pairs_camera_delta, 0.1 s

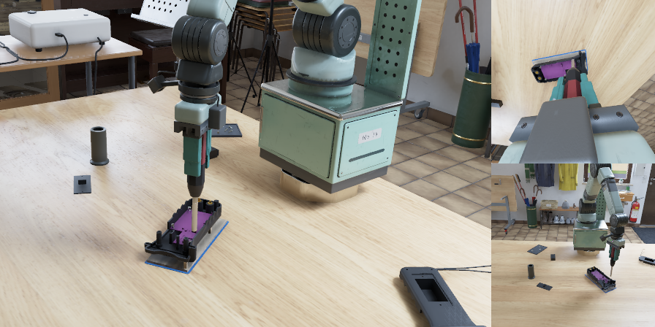R -87 2 1089, -6 91 40, -33 36 -87, 30. Camera 1405, 6 -91 -40

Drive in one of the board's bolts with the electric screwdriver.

position x=+0 y=-1 z=+0 rotation rx=+0.1 ry=+0.1 rz=-0.1 grip=-29
